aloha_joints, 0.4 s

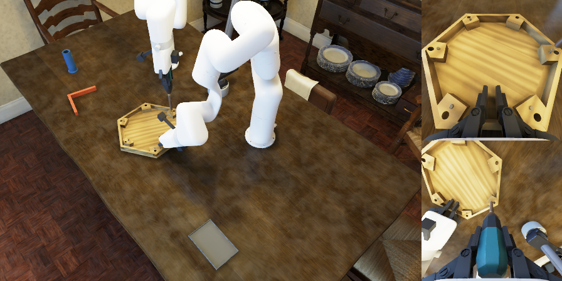R joints 37 -17 18 134 8 63 104, 268 -9 225, -2 2 -100, -80 -59 1, 33. L joints 39 10 -19 151 97 46 -153, 380 98 36, 6 -74 -67, -100 -8 0, 13. Camera 828 887 1084, -42 -48 -77, -75 66 0
[0.672, 0.180, -0.332, 2.627, 1.686, 0.798, -2.668, 0.14, 0.640, -0.302, 0.315, 2.342, 0.135, 1.091, 1.813, 0.38]

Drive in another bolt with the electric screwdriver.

[0.675, 0.198, -0.328, 2.624, 1.704, 0.793, -2.683, 0.14, 0.639, -0.302, 0.315, 2.340, 0.135, 1.094, 1.813, 0.23]
